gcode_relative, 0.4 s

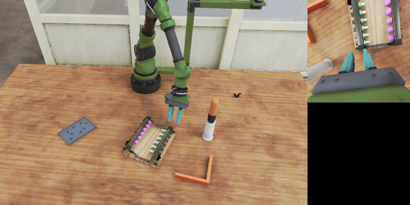R 336 153 75, 34 -11 -93, -36 -93 -2, 29. Camera 1109 109 884, -74 -4 -68, -6 100 0

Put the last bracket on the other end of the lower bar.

G91 G1 X-43.8 Y64.7 Z37.8 A7.4 B10.3 C7.5 S59.7
